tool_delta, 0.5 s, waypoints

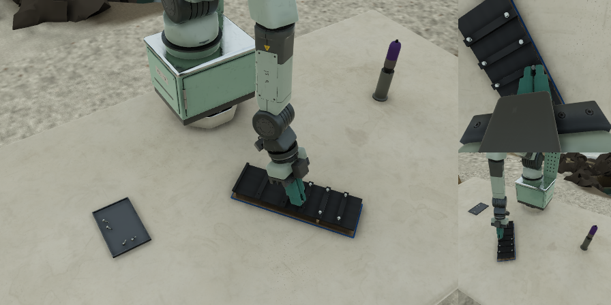R 158 842 659, 30 92 -26, -65 0 -76, 6. Camera 898, -1 72 69, 100 1 0

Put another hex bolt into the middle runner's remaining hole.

R496498508500500500494
